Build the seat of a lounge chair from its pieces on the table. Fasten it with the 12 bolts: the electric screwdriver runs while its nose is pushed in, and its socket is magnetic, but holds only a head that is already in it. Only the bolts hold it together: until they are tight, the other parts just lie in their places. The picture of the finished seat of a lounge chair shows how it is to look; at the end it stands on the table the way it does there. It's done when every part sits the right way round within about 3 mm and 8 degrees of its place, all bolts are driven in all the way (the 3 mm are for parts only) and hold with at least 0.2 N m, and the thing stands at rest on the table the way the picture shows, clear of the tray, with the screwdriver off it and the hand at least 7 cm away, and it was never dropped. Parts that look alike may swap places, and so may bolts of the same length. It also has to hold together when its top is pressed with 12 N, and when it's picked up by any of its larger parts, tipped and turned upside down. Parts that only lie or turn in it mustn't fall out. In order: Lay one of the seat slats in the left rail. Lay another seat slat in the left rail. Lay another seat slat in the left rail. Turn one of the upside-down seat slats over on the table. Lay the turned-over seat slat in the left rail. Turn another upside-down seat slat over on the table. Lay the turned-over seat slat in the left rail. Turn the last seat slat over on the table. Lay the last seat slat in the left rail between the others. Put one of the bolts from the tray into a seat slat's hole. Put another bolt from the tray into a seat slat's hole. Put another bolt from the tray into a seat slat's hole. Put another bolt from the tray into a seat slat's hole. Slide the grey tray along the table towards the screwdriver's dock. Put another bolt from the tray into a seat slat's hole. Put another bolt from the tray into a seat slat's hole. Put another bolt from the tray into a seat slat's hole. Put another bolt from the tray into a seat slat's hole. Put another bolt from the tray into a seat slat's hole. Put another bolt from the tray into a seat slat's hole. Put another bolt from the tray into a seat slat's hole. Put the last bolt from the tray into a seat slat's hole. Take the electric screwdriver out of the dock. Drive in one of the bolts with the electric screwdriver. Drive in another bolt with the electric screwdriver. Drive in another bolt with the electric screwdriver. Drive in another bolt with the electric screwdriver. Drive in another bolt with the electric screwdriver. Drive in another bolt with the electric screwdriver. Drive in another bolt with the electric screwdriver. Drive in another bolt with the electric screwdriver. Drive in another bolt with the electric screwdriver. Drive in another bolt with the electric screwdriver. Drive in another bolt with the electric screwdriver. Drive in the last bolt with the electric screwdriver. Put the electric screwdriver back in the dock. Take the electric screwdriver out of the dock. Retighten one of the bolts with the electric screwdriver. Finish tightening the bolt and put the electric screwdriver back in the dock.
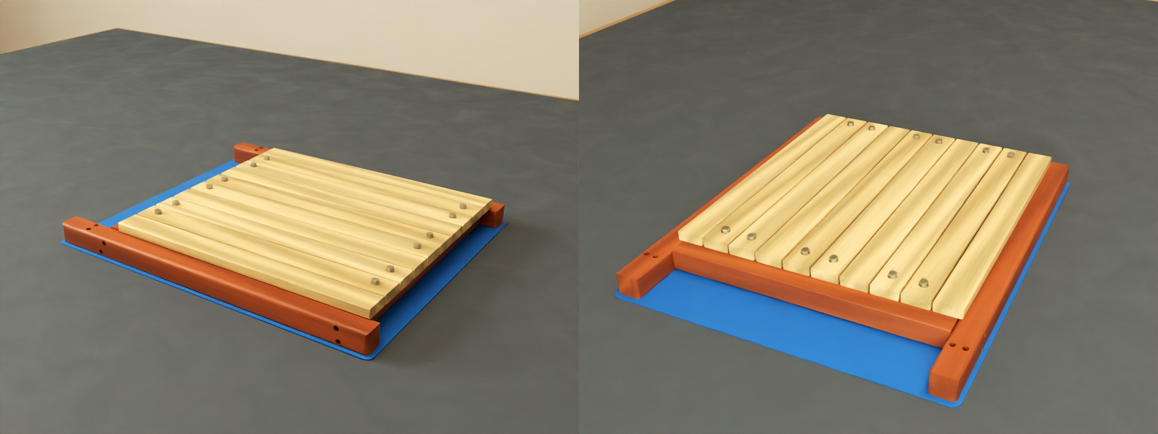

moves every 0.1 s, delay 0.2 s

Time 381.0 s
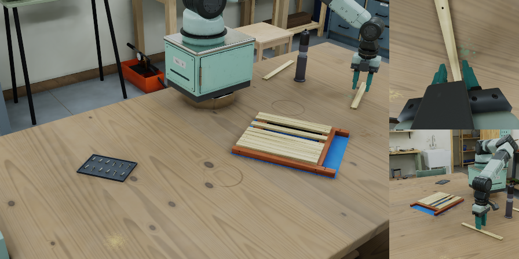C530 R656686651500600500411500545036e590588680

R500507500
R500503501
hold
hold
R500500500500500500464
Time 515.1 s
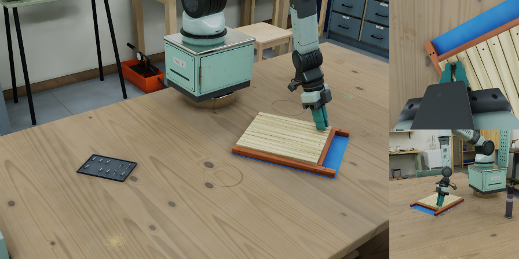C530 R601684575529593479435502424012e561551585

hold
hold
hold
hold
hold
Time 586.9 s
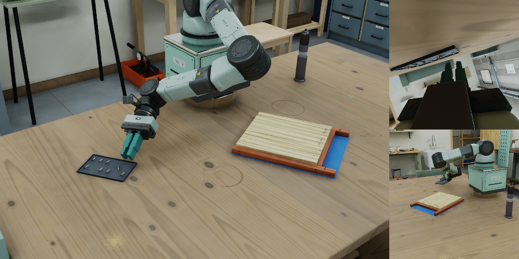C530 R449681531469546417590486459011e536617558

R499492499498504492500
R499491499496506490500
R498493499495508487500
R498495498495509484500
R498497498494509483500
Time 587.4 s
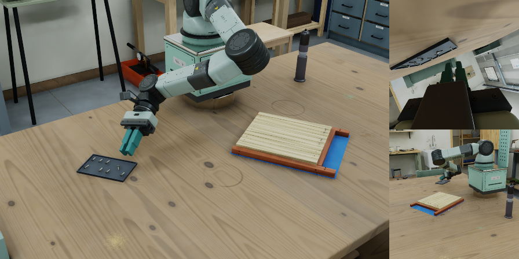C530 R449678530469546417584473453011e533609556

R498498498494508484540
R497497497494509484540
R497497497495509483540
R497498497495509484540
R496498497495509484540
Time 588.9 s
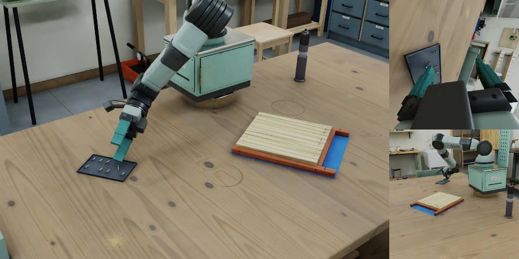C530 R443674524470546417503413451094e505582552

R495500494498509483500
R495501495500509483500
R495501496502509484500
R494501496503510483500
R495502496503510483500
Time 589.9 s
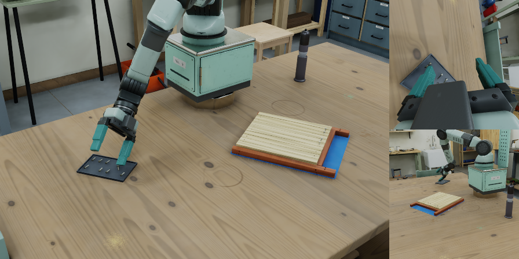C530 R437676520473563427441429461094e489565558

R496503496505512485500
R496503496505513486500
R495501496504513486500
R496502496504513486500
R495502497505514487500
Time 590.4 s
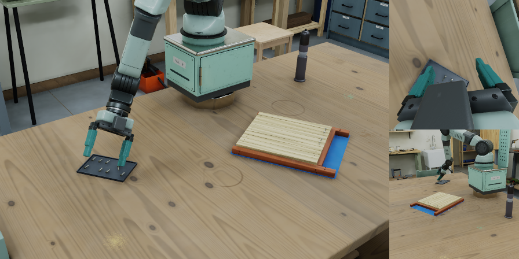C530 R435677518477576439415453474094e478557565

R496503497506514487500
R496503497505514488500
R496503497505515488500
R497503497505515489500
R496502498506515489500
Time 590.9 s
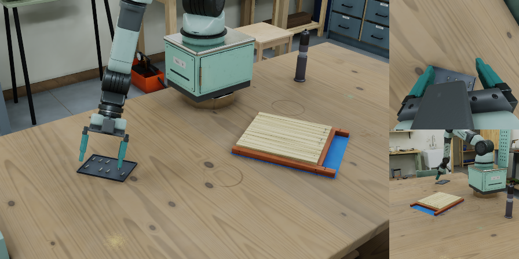C530 R433679516482585451403476494094e465555572

R497503498506515489500
R496503498506516490500
R498504498508514491500
R497504499510513492500
R496505499512509493500
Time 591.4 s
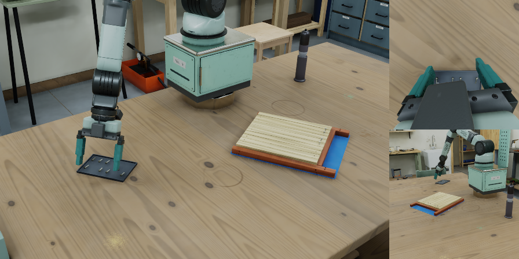C530 R431680515487593464402494520094e453559579

R498506499514506493500
R498507500515504493500
R498508501515502494500
R499509501513500496500
R500507500509500497500
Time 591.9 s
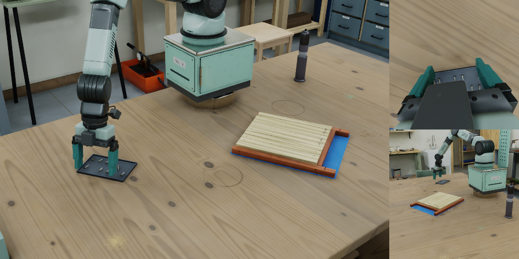C530 R429683515496599488405500532094e448570578

R500506500505500498500
R499504501
R500502500
hold
hold
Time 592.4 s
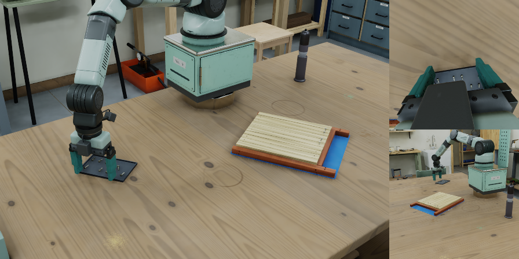C530 R429686515500600500405501532094e448576575

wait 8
R500501500
R500504500
R500507501
R499510501
R499511501
R500510501
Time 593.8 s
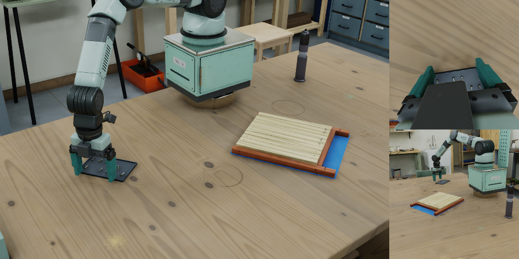C530 R429688515500600500405500532094e448577575

R501507503
R502504504
R502501506
R502500506
R502500507
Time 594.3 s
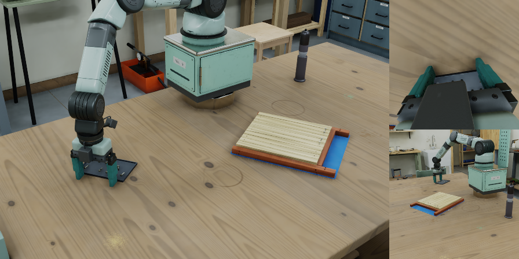C530 R430692516500600500405500532094e447578575

R503501510501500500500
R503501511
R503502512
R504502512
R504502512
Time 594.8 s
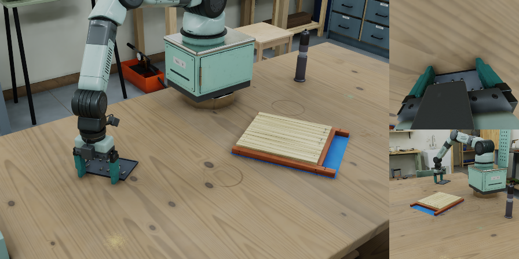C530 R430691519500600498405500532094e447575576

R504502513
R503502513
R503502513
R503502513
R503501512
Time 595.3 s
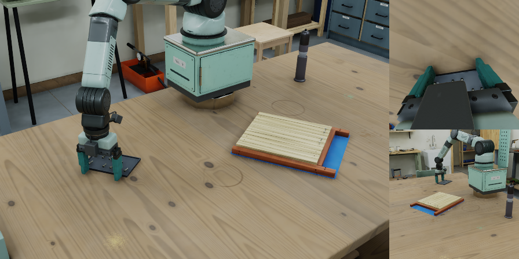C530 R432691523500600498405500532094e447572577

R503501512
R504501512
R504501512
R504501512
R504501513
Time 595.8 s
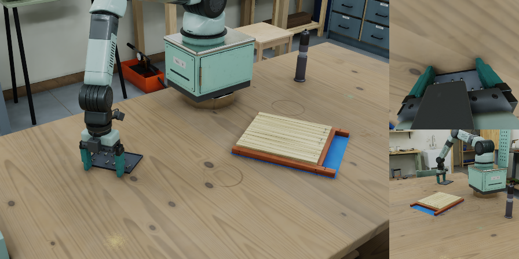C530 R433691527500600498405500532094e447569578

R503502513
R503502511
R503502511
R503502511
R503502511
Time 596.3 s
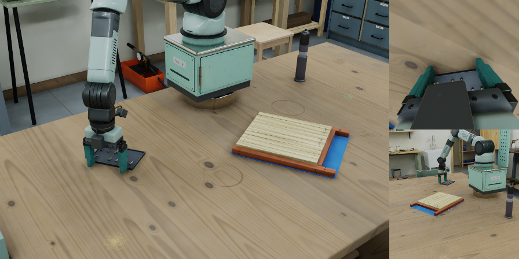C530 R435691532500600499405500532094e447567579

R503501511
R504501511
R504501511
R504501511
R503501511
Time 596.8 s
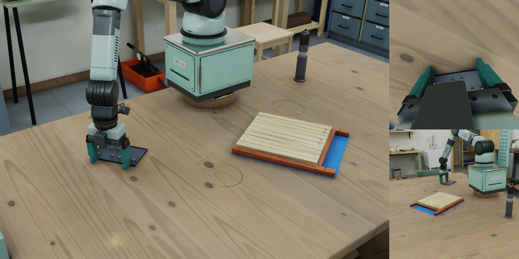C530 R436691536500600499405500532094e447565580

R503501510
R503501511
R504501511
R504501511
R504501511
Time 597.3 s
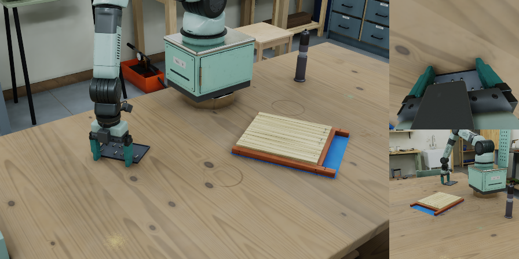C530 R438691540500600499405500532094e448562581

R503501511
R503501510
R503501510
R503501511
R503501511
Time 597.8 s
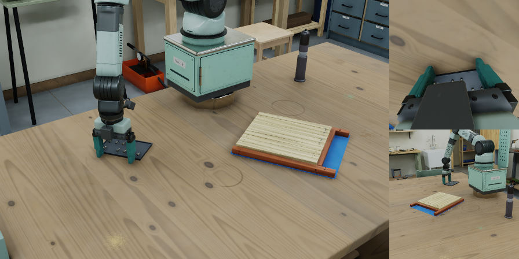C530 R439691544500600499405500532094e448561581

R503501510
R504501511
R504501511
R503501511
R503501511
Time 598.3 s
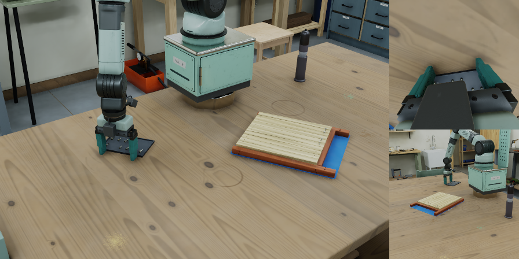C530 R440692549500600499405500532094e449558582

R503501511
R504501510
R504501510
R504501511
R503501511
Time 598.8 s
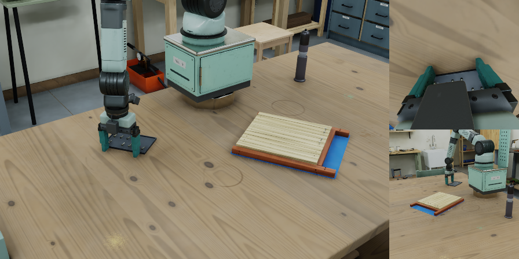C530 R442692553500600499405500532094e450557582

R503501510
R503501508
hold
R500501502
R500501501
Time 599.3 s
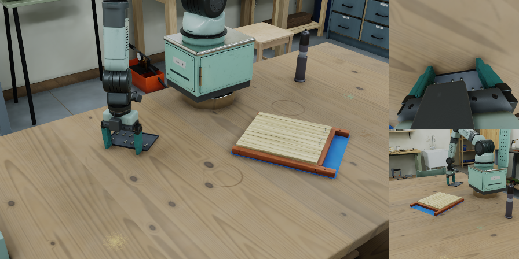C530 R443692556500600499405500532094e451556582

R500501500
R500501499
hold
hold
hold
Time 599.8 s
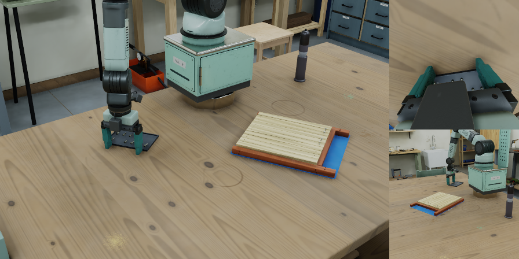C530 R443692556500600500405500532094e451556582

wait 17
R500499500
R500498500
R500495500501500500500
R500492501502500499500
R500489501505500499500
R500488502509499498500
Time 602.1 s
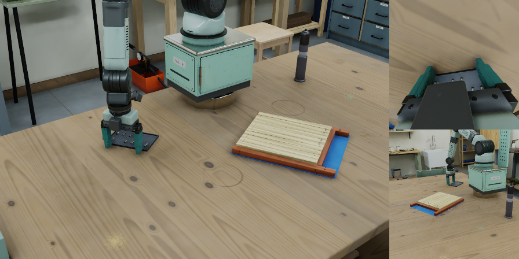C530 R443690556500600501405500532094e450555583

R501487504513499496460
R501488506517499495460e492508502
R501489507519499495460
R501488507520499495460
R501488508519499495460
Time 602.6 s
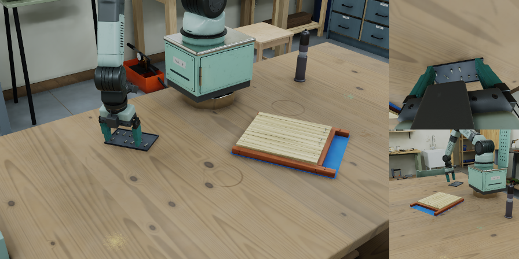C530 R443684558506597521405499531084e449555585

R501489509519499494470
R500490511520499494500
R499493511520499494500
R499498510520499495500
R500502510520499494500
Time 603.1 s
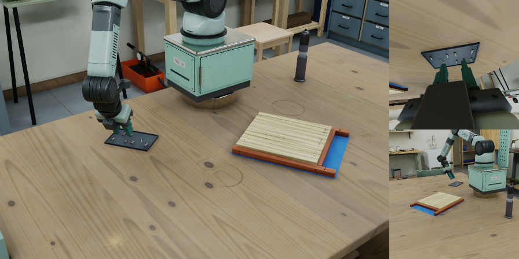C530 R444678563516582556404499529032e448566578

R500504509520499494500
R500506506519499495500
R501507504518499495500
R501507504514499496500
R500506503510499497500
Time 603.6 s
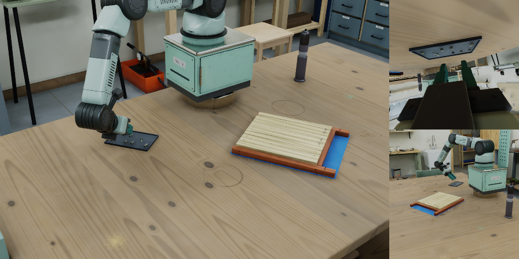C530 R444680566522559578404500527032e450582572

R500505501506500498500
hold
R500502500501500500500
hold
hold
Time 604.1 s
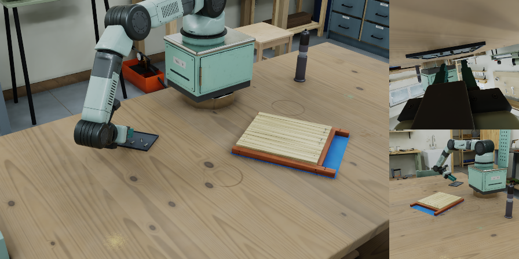C530 R444682567524547585404500527032e452595569

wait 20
R500500500500500500479
hold
hold
hold
hold
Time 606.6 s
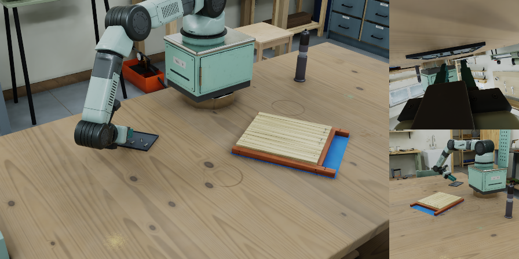C530 R444682567523547585404500526015e452596569

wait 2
R500502500
R500505500
R500509500
R500511500
R500510500
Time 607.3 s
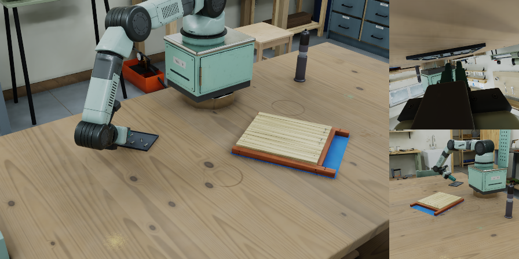C530 R444684567524547585404500526011e452597569

R500508500
R500506500
R500504500
hold
hold
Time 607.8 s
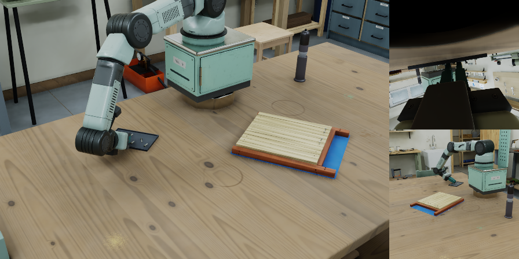C530 R444688567524547585404500526011e452601569

R500500500500500500489
hold
hold
hold
hold
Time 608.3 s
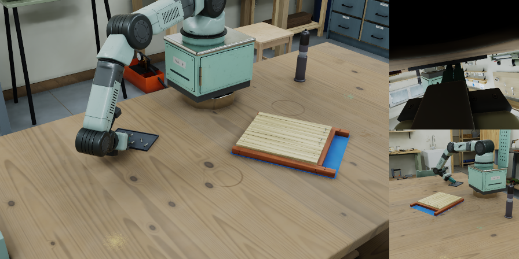C530 R444688567523547585404500526006e452601569

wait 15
R500498500
R501496500
R503492500499500500500
R508489499497500501500e497479502
R516486497494500501500
R526484496491500502500
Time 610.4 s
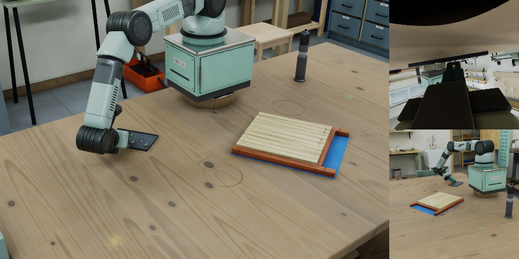C530 R445685567523548584404500526006e452597569

R535485494489500502500
R543488492487500502500
R548491492486500502500
R550491492486500502500
R551492491486500502500
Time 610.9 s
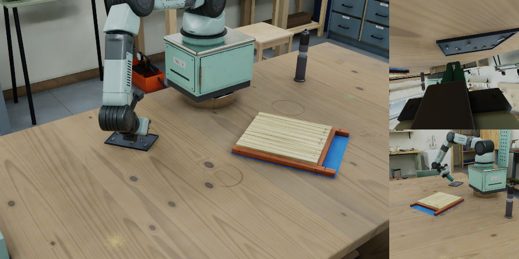C530 R464679564520565573403501525006e457575569

R554493490485500502500e520468501
R553494491486500502500
R552495491486500502500
R552496490486500502500
R551497491486500502500
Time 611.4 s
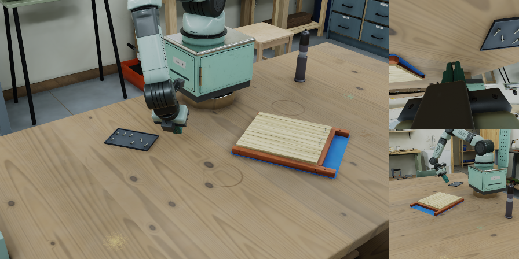C530 R491675559516582554403503524006e468558569

R552496491486500503500
R553496490485499503500e536481499
R553497490485499502500
R553497490485500502500
R554497490486500503500
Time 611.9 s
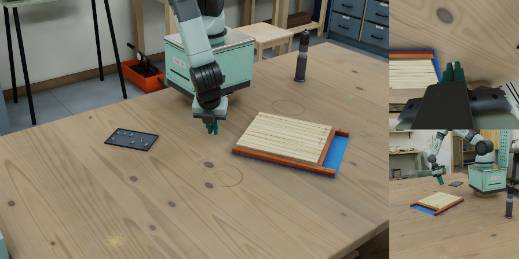C530 R515674554511593534403504523006e483550568

R553497490486499503500
R554498491485499503500
R556498491485499503500
R557499490485500503500
R555500489485500503500
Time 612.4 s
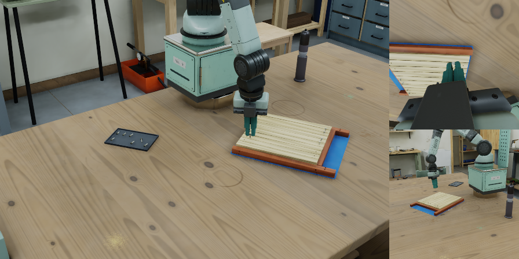C530 R546673548505600507402504520006e517541571

R554500489485499503500
R551501490485499503500
R548503491485499503500
R544505492486499503500
R538508493488499503500
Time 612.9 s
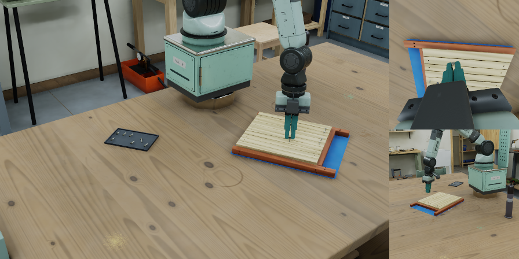C530 R570673543500599483402503519006e545542581

R529510494490500502500
R519510496493500501500
R510509498496500501500
R504507499
R501505500499500500500
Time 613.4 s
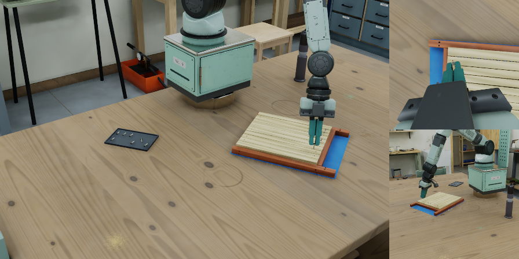C530 R586677539496594467402502518006e570551595

hold
hold
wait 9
R500501500
R500503500
R500507500
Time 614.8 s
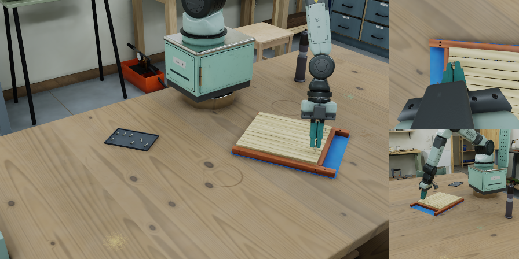C530 R586679539496594465402502518006e572553597

R500509500
R500509499
R500507499
hold
R500502500
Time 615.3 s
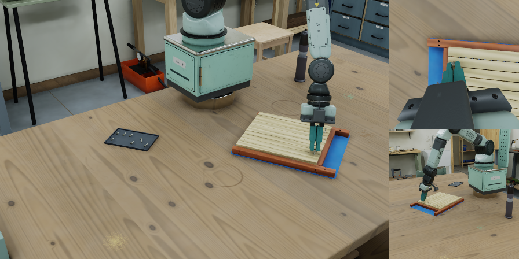C530 R586682539496594465402502518006e574556596

hold
R500501501
R499501500
hold
R500502499
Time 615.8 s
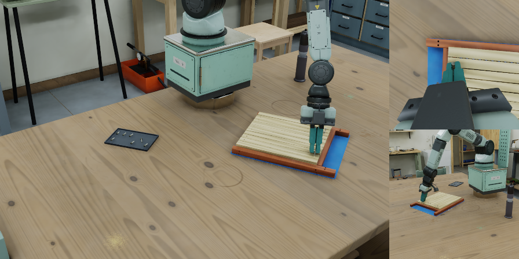C530 R586683539496594465402502518006e574557596

hold
R501502500
hold
R500501500
hold
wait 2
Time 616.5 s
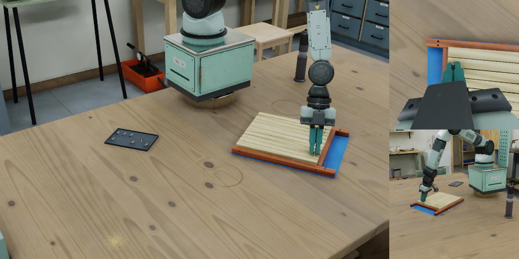C530 R586684539496594465402502518006e574557596

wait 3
Re506503506
R500501500500500500515
R500501500500500500506
hold
hold
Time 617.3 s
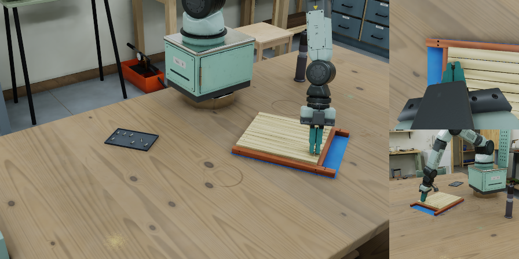C530 R586684539496594465402503518007e575557597

hold
hold
hold
hold
hold
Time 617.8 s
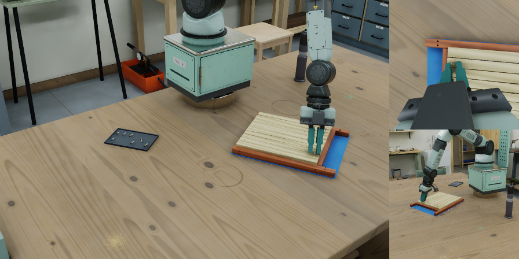C530 R586684539496594465402502518012e575557597

hold
hold
hold
hold
hold
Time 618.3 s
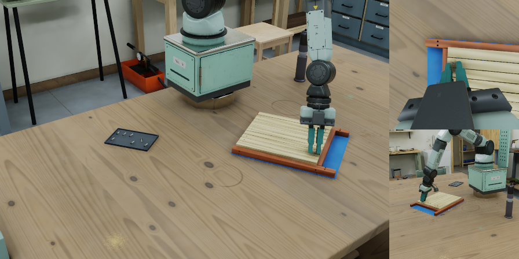C530 R586684539496594465402502518012e575557597

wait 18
R501499500
R501497500
R499492500501500500500
R494488501502500499500
R486485503504500498500
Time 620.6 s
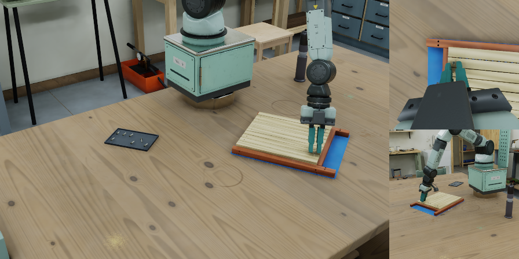C530 R586682539496594466402502518012e575556597

R478485505507501497520
R466486506511501497500
R456489507514502496500
R450492509515502495500
R446494509515502495500
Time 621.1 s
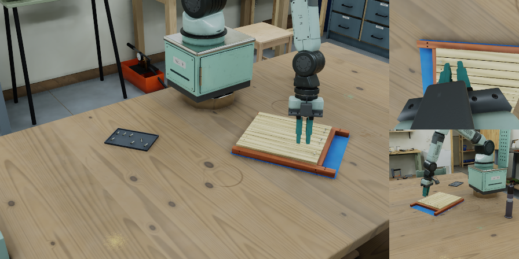C530 R575676542500597477402504519023e562547590

R446496510515501495500
R444497510516501495500
R445498511516502495500
R444499511516502495500
R445499510516501496500
